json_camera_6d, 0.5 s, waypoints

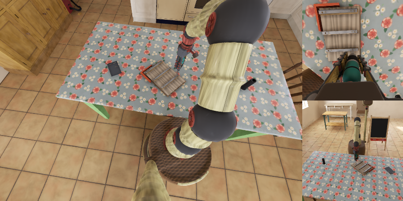R 211 -258 868, -1 40 92, 75 -60 27, 34. Base. Camera 1623, 0 -40 -91
{"arm": {"position": [0.211, -0.258, 0.868], "rotation": [-0.663, -0.687, 0.297, 0.749, -0.605, 0.272], "gripper": 0.034}, "base": [0.000, 0.000, 0.000]}

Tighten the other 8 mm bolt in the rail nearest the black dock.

{"arm": {"position": [0.212, -0.258, 0.870], "rotation": [-0.663, -0.687, 0.297, 0.749, -0.604, 0.273], "gripper": 0.001}, "base": [0.000, 0.000, 0.000]}
